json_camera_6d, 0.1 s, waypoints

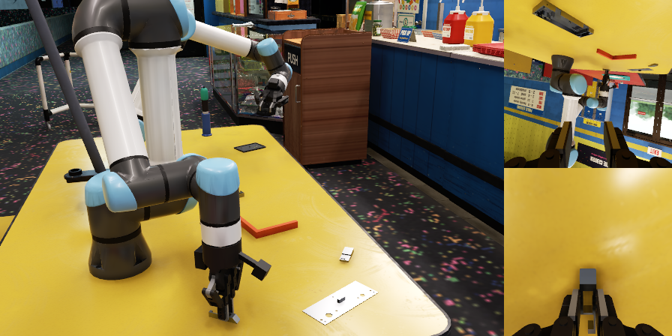R -52 273 997, 3 95 32, -42 31 -85, 14. L 54 -226 1840, -26 59 -77, 97 17 -19, 30. Camera 618, -3 -95 -32
{"right": {"position": [-0.052, 0.273, 0.997], "rotation": [0.907, 0.106, -0.408, -0.420, 0.306, -0.854], "gripper": 0.014}, "left": {"position": [0.054, -0.226, 1.840], "rotation": [-0.020, 0.791, 0.611, 0.965, 0.175, -0.194], "gripper": 0.030}}

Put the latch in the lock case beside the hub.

{"right": {"position": [-0.053, 0.245, 1.003], "rotation": [0.907, 0.107, -0.408, -0.420, 0.306, -0.854], "gripper": 0.000}, "left": {"position": [0.054, -0.226, 1.840], "rotation": [-0.007, 0.789, 0.615, 0.965, 0.166, -0.202], "gripper": 0.030}}
